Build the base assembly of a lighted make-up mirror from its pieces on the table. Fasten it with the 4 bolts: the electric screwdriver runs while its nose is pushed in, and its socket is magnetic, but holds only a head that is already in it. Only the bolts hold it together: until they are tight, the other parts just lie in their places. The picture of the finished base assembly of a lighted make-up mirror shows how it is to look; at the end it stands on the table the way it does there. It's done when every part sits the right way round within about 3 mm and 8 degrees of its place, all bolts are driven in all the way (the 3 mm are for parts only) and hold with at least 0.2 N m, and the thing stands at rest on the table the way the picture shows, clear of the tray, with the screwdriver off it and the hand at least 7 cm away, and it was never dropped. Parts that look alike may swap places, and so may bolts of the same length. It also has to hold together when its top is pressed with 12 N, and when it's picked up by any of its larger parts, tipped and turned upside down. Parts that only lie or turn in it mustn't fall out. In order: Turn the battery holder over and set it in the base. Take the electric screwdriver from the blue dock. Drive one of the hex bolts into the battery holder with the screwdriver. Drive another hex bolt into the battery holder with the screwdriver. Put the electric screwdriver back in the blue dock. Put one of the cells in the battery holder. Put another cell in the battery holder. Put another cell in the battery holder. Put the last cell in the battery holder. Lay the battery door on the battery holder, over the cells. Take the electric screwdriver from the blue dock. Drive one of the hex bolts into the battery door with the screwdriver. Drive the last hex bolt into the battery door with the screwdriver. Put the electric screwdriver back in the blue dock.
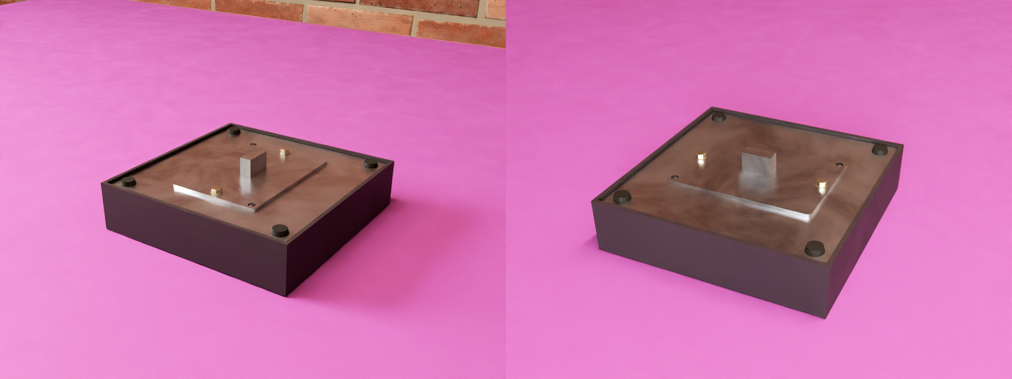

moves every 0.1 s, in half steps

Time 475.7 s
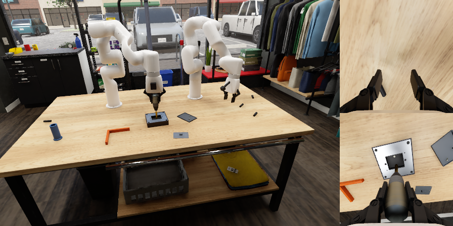C527 R474619526500600500600500500036e397518588 L605644577491599495443499582060e546516629

L551526532512490483500
L534518520507494489500
L517510510
R498512502 L506504503502500496500
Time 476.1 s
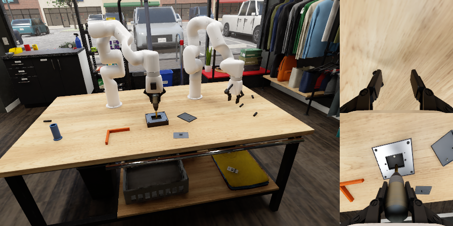C527 R474619526500600500600500500036e397518588 L613648582499600500439499579060e551517625

hold
hold
hold
R496512502
